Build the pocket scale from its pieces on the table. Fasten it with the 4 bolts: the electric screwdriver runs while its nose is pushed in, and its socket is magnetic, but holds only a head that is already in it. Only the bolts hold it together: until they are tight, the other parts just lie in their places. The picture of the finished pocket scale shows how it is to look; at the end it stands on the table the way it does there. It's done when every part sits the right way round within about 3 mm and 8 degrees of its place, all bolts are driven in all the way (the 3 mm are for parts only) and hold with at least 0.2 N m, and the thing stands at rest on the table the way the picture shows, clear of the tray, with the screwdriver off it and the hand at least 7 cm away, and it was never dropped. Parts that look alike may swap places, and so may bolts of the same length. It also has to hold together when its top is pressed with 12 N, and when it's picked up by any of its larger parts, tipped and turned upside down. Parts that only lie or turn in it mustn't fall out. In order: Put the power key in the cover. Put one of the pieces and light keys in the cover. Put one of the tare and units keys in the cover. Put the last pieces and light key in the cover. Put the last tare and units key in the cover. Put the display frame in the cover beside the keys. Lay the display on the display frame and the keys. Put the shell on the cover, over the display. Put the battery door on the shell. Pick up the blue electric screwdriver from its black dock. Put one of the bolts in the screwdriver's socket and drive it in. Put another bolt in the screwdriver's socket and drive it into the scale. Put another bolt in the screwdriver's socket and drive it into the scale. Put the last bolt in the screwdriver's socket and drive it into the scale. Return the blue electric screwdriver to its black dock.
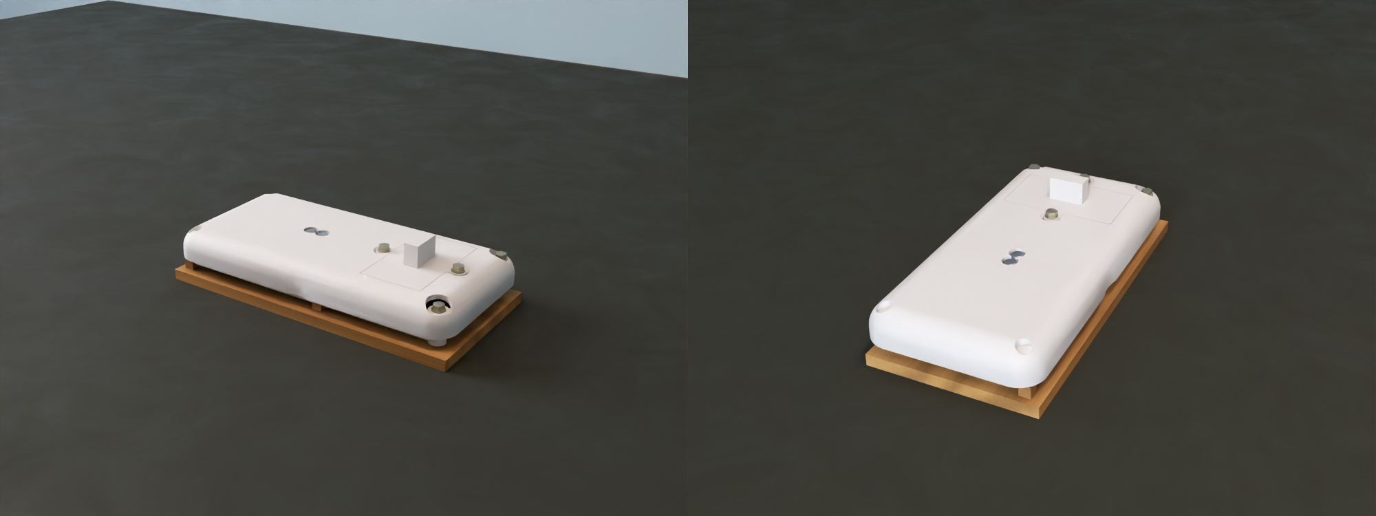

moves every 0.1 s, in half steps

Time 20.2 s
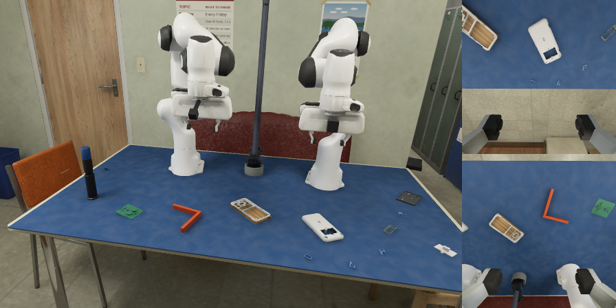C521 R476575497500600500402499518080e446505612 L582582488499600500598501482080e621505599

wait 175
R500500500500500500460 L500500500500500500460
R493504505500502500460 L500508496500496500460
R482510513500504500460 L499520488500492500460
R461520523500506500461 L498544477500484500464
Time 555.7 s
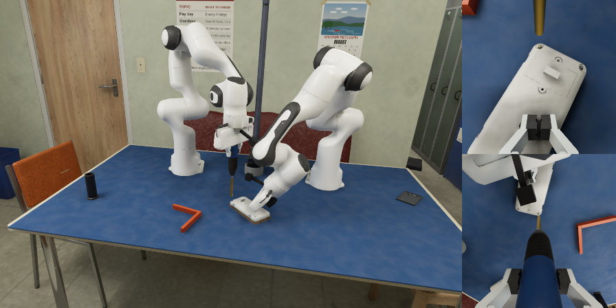C521 R504610531499600500436499423037e448505621 L525661522442577527541500591004e602525538

hold
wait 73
R502490501 L502498501
R502476501 L504486500
R510452507498508499500 L524476492501496498500
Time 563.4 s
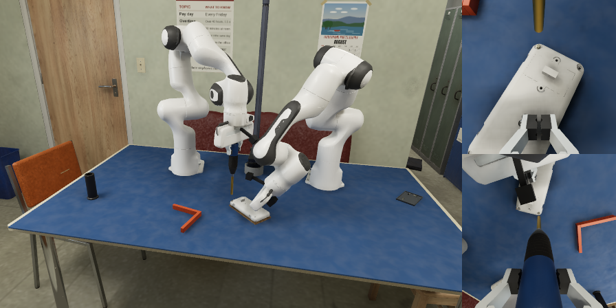C521 R505607531499600500435499424037e448505622 L526659522442577527541500591004e602524539

R522432518500520500500 L556474481501492494500
R536418527500528500500 L586484476503488490500
R540416531500532500500 L600494474503488490500
R540422531500530500500 L607498474504488488505
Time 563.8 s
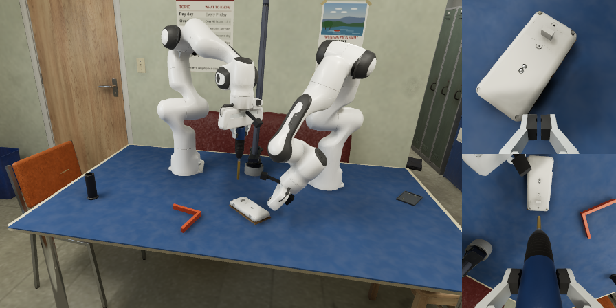C521 R512591537499600499421499439037e445505630 L544656517445580523533496594004e607517547

R536434527500526500500 L607498474504488488500
R527450518503520499500 L603498474504486488500
R517466511503514499500 L604500472504486488500
R509482505500508500500 L605500470503488486500
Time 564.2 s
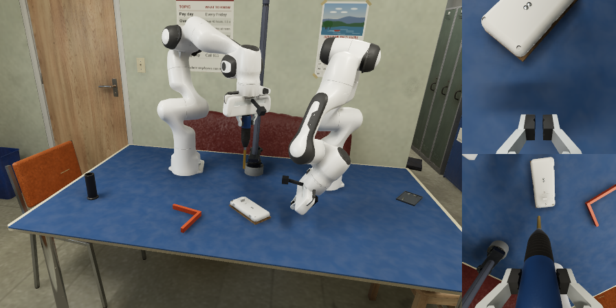C521 R517582540499600500413500450037e445506634 L566656511449584520523491597008e612514552

R505492503 L606498468503488486500
R502496501500500500500 L605498470504486488500
L604496472504486488500
L606496473502488487500
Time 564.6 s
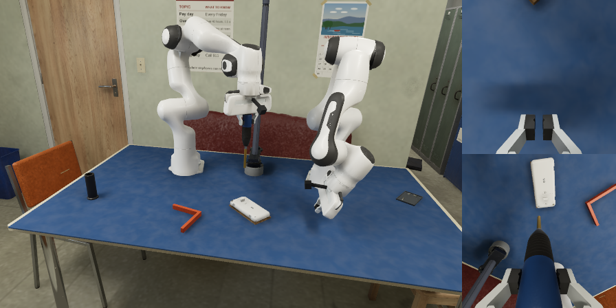C521 R517582541499600500413499450037e445506634 L588655504455588517513487598008e617512555

L607496471502488487500
L607500471504486488500
L604500472502486487500
L602500471503486486500
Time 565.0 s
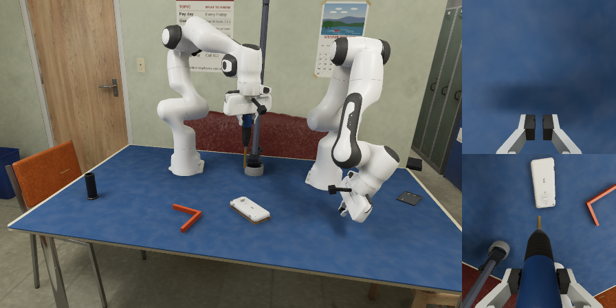C521 R517582541499600500413499450037e445506634 L611655498461591515502485599008e623512555

L604500472503486486500
L607500478502486487500
L612498492502486487500
L610500509502486487500
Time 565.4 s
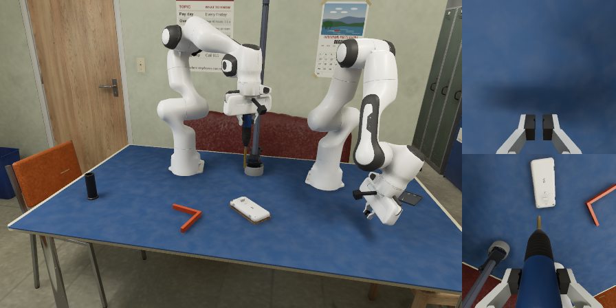C521 R517582541499600500413499450037e445506634 L634655494468594513491483598008e628513554

L606504529502484487500
L596504549500484487500
L585502563499484488500
L577500570499486488500
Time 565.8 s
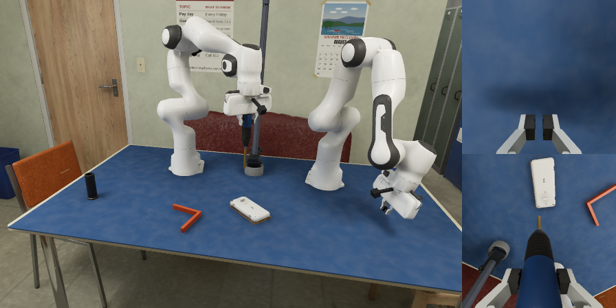C521 R517582541499600500413499450037e445506634 L653655505474596510478484596008e632512557

L574502575499486488500
L573500577499486488500
L576500581498484490500
L577500582498484490500
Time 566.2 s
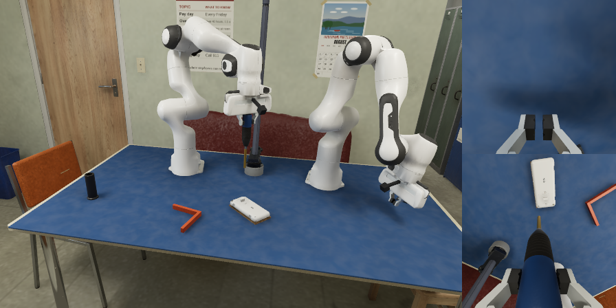C521 R517582541499600500413499450037e445506634 L670655521480598506466488593008e635510564

L576500581501486489500
L575500578501486489500
L577500577499484488500
L579502578499484488500
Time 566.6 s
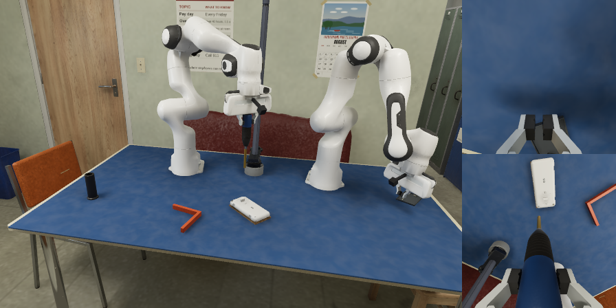C521 R517582541499600500413499450037e445506634 L686655537487599503455492589008e639509569

L577502577499486488500
L575502578499486488500
L575500578499484488500e530506515
L573508577501484489500
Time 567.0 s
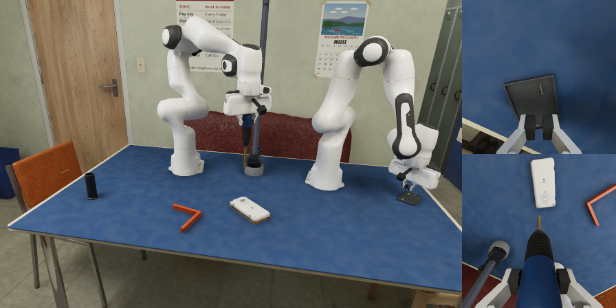C521 R517582541499600500413499450037e445506634 L703655554495600501446496584008e644510572

L567522572498484490500
L553536558497488492500
R500498500 L541544543499490493500
L526542524501494494500
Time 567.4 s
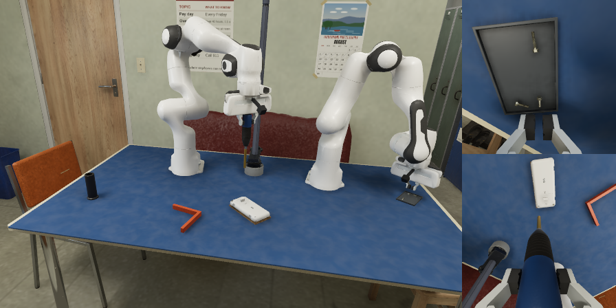C521 R517582541499600500413499450037e445506634 L713663565499600499439500579008e655515570

L511534510
L502520501
L498510499500500500500
hold
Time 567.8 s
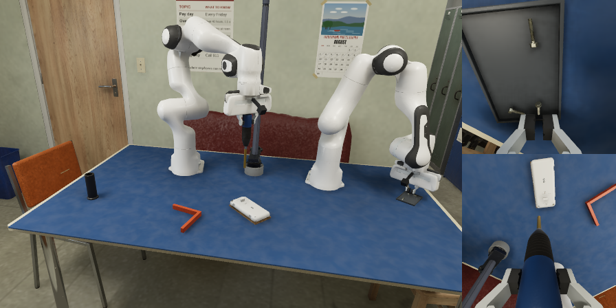C521 R517582541499600500413499450037e445506634 L714667566500600500438501579008e661519569

hold
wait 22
L500500500500500500503
L500502500500498500503
L500504500500498500503
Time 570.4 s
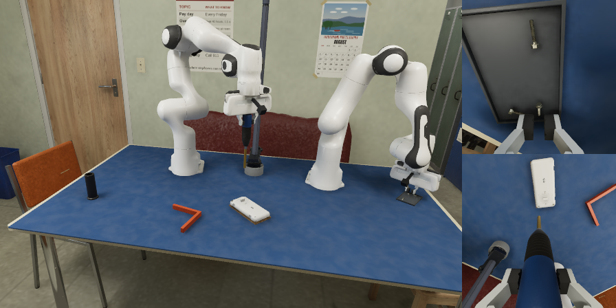C521 R517582541499600500413499450037e445506634 L714667566500600500438500578011e661519569

L500504500500498500496
L500504500
hold
L500502500
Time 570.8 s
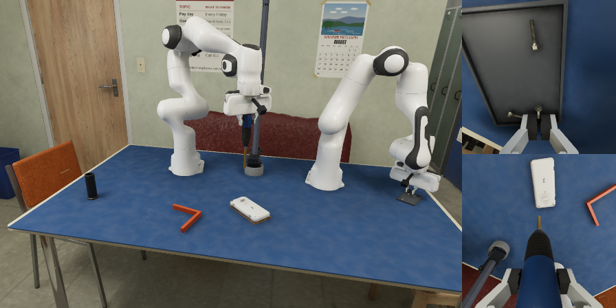C521 R517582541499600500413499450037e445506634 L714668566500600500437501578004e662519568

L499500497
L496502496
L494502495
L496500496
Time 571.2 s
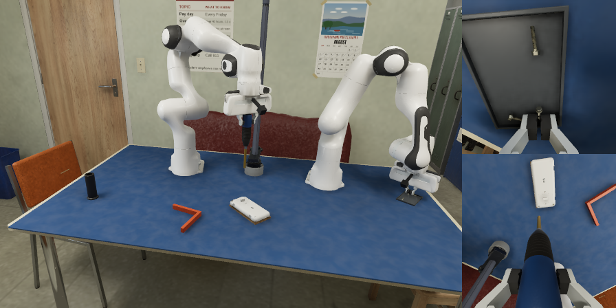C521 R517582541499600500413499450037e445506634 L713668565500600500437501578004e662519568

L497500496
hold
L499500502
L503498504500500500505
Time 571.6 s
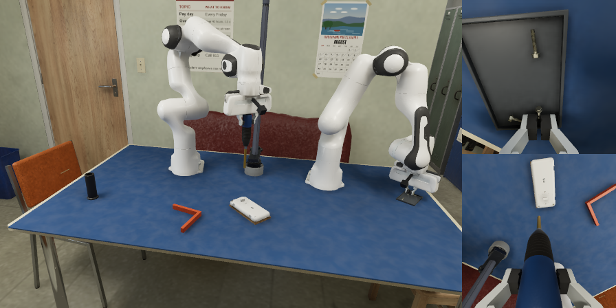C521 R517582541499600500413499450037e445506634 L713668565500600500437501578004e662519568

L503496504
L500494500
hold
L500498500
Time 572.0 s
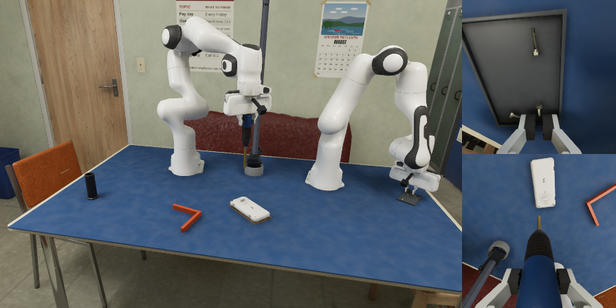C521 R517582541499600500413499450037e445506634 L713667565500600500437501578008e661519568

hold
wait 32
L500502500
L500506500
L502508501
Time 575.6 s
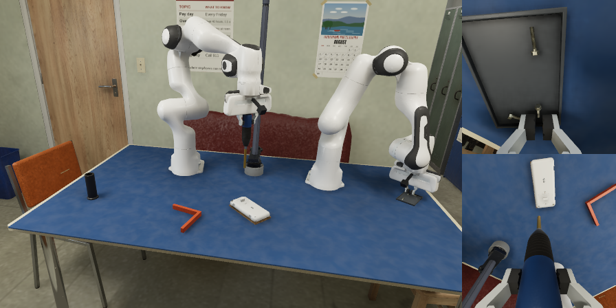C521 R517582541499600500413499450037e445506634 L713668565500600500437500578008e662519568

L502506501
L500504500
L498504499
hold
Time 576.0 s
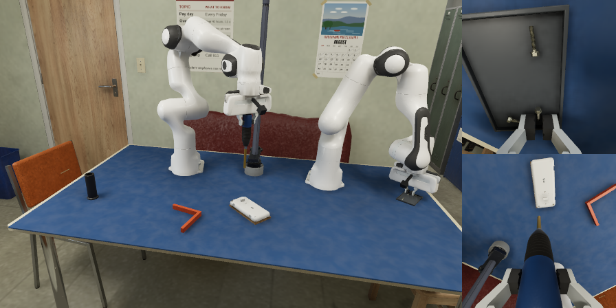C521 R517582541499600500413499450037e445506634 L713669565500600500437501578008e663520568

hold
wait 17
L500500500500500500503
L500500500500500500503
L500500500500500500497
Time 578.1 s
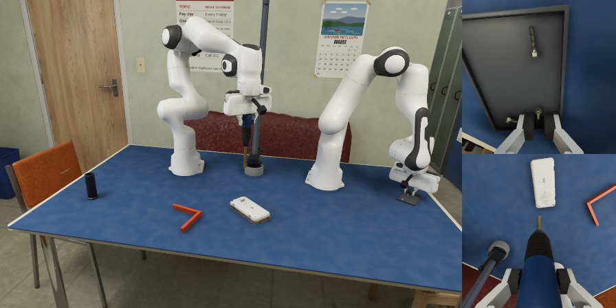C521 R517582541499600500413499450037e445506634 L713669565500600500437501578011e663520568

hold
hold
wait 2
L498500499
L496500498
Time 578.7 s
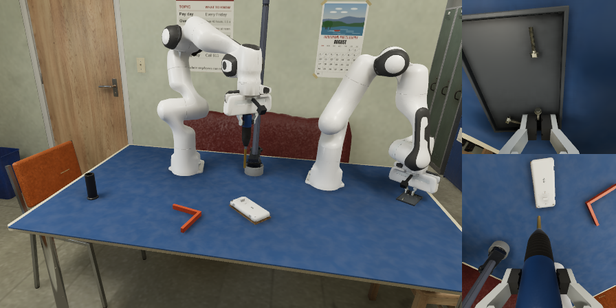C521 R517582541499600500413499450037e445506634 L713669565500600500437501578005e663520568

L497500496
L497500496
L497500496
hold
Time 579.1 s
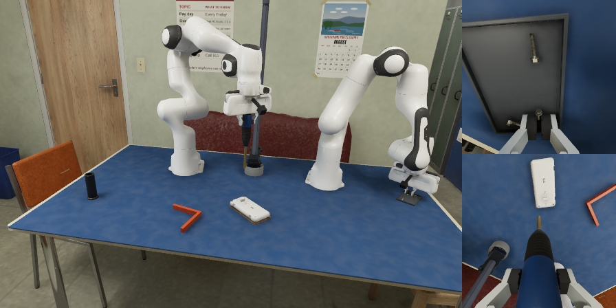C521 R517582541499600500413499450037e445506634 L712669564500600500437501578005e663520568

hold
L500500500500500500497
hold
hold
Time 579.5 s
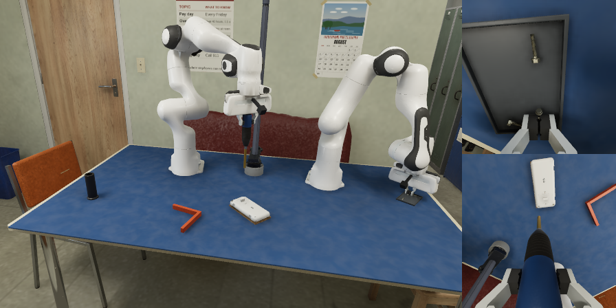C521 R517582541499600500413499450037e445506634 L712669564500600500437501578002e662520568

hold
hold
L500500500500500500507
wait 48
L500498500500500500504
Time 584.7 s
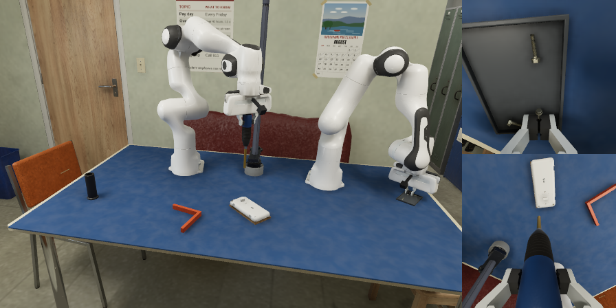C521 R517582541499600500413499450037e445506634 L712669564500600500437501578002e662520568

L500486500
L498470499
L493446492503504504500
L483430480504510509500
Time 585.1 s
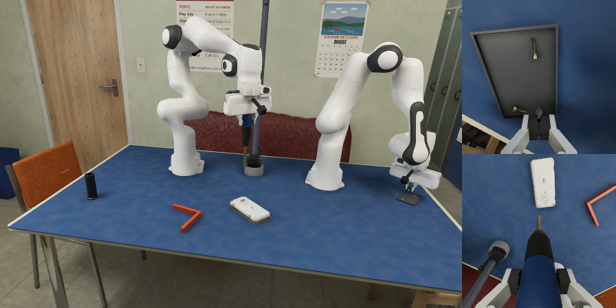C521 R517582541499600500413499450037e445506634 L711661563499600500439499579002e656516569

L468420466507514513500
L450424457510518516500
L439440444511520519500
L430460435510520521500
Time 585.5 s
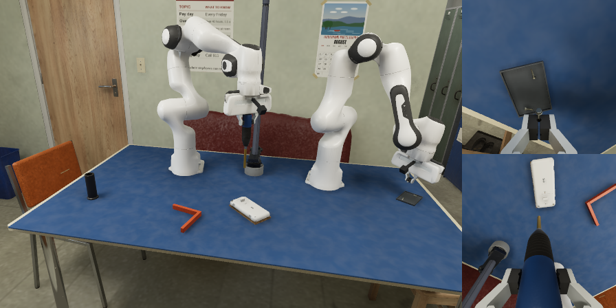C521 R517582541499600500413499450037e445506634 L700647553488599509450487586002e639507580

L424480428507518521500
L422492425505518521500
L419498421505518521500
L419498421505518521500
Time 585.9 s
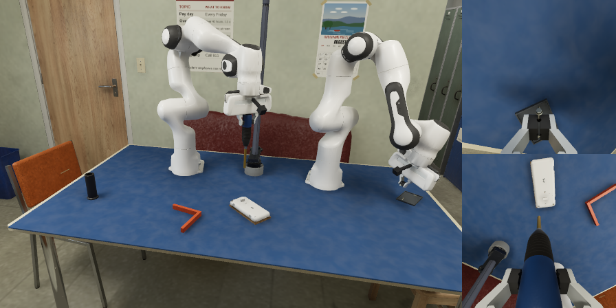C521 R517582541499600500413499450037e445506634 L684645538476596516464476590002e635507579

L421498422505518521500
L422500425504516522500
L422502425504516522500
L419502425505516521500
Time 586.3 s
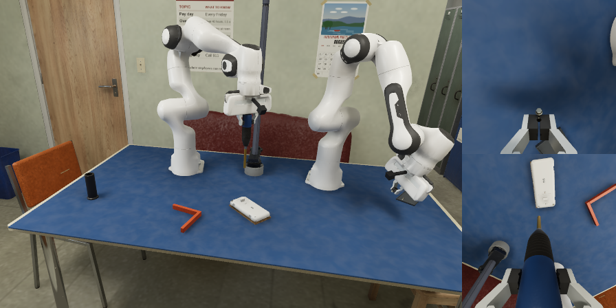C521 R517582541499600500413499450037e445506634 L667645522465591524479468592002e634508571

L418498423505518521500
L420498424505516521500
L420500424504516522500
L415504424504516522500
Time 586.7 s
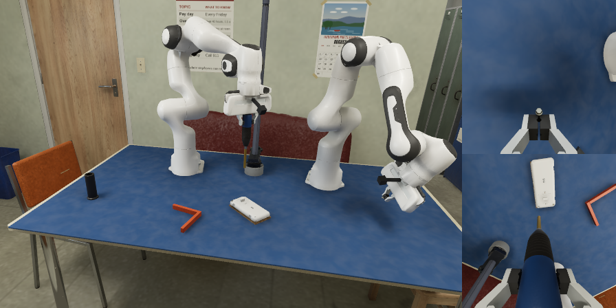C521 R517582541499600500413499450037e445506634 L650644507457584533496462592002e632511560

L412504426504516522500e500522446
L408502433504516522500
L399498451503516526500
L391498472502514528500
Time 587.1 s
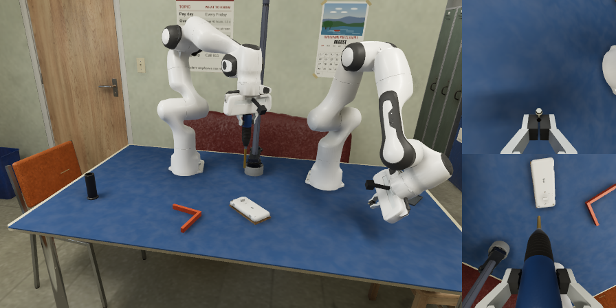C521 R517582541499600500413499450037e445506634 L630644496449575542514459590002e631515550

L392496497499512529500
L396494519499510529500
L399490532497508528500
L399490536498508526500
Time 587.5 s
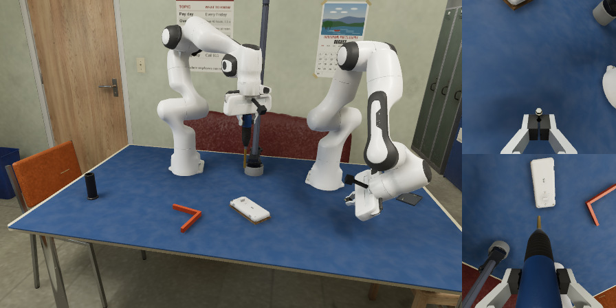C521 R517582541499600500413499450037e445506634 L609643500439565546528463589002e628515549

L395490539500508527500
L392490540500508527500
L394488541498508526500
L394488541498508526500
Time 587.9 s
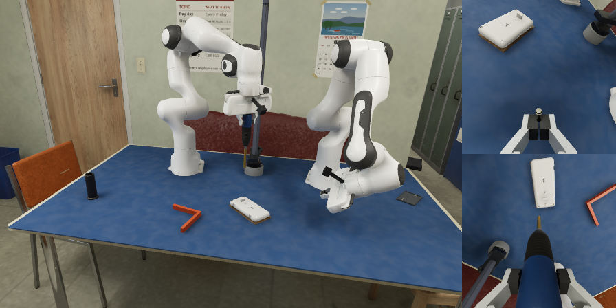C521 R517582541499600500413499450037e445506634 L587640509432553550540470587002e623514551

L395488539500508527500
L398490538500508527500
L398492538500506527500
L397492540498506526500
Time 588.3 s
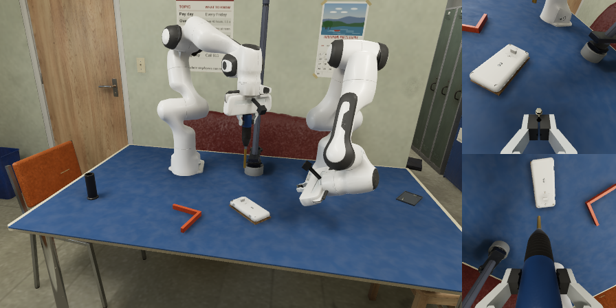C521 R517582541499600500413499450037e445506634 L566638518427540555550478584002e619514550

L397490540498508526500
L397488540498508526500
L397488540500508527500
L398486538500506527500
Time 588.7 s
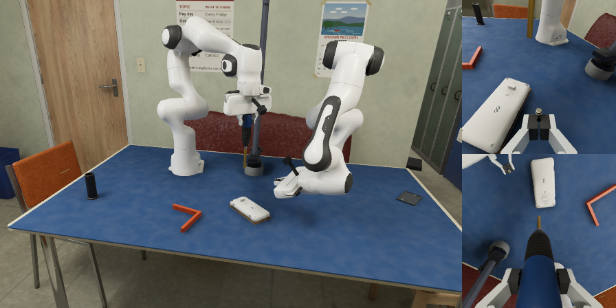C521 R517582541499600500413499450037e445506634 L545636527424527560559488580002e613516547

L401488537501506525500
L402492538499506524500
L414496537499506520500
L430496532499504515500
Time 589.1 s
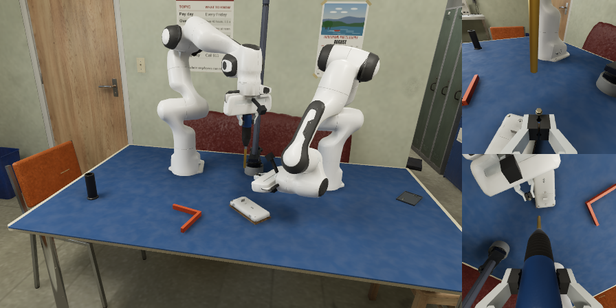C521 R517582541499600500413499450037e445506634 L527634535425516564564498577002e608520542

L447498529500500509500
L456500529499498506500
L466504523
L476504517
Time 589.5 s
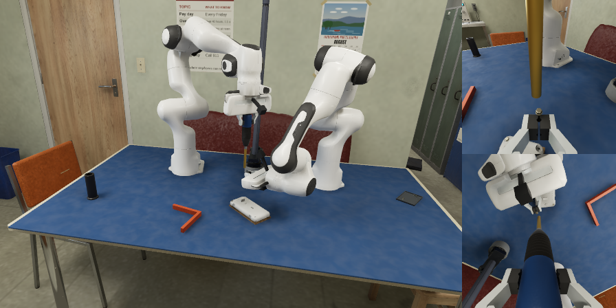C521 R517582541499600500413499450037e445506634 L519635540424513564564500577002e604522540

L487502509500500500500
hold
hold
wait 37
R501500498
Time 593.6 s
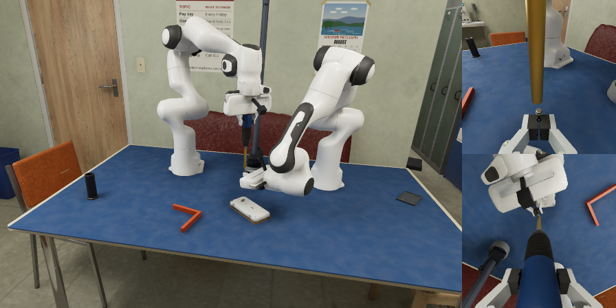C521 R517582541499600500413499450037e445506634 L517635541424513564564500577002e603523540

R503508499
R504514500
R504514500
R502510501
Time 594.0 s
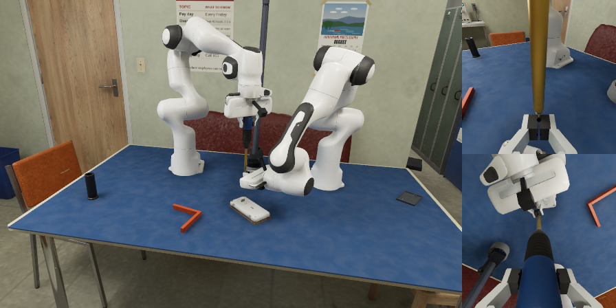C521 R518584541499600500413499450037e446505633 L517635541424513564564500577002e603523540

R500506500
R500506500
hold
hold
